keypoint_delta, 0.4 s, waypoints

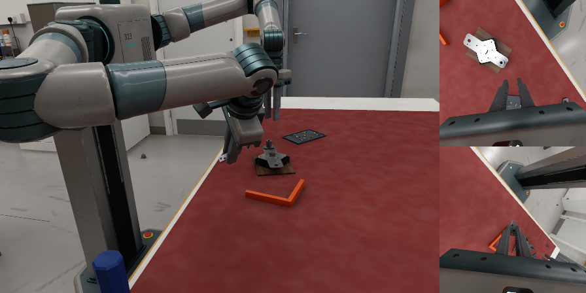R 6 304 695, -16 82 56, -23 -58 78, 14. L 168 357 1137, -1 100 -2, -68 1 74, 25. Base. Camera 488, -2 38 93, 100 6 0

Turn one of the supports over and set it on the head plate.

R519513513551456561541472530 L506438476450499467523488441 B500500500
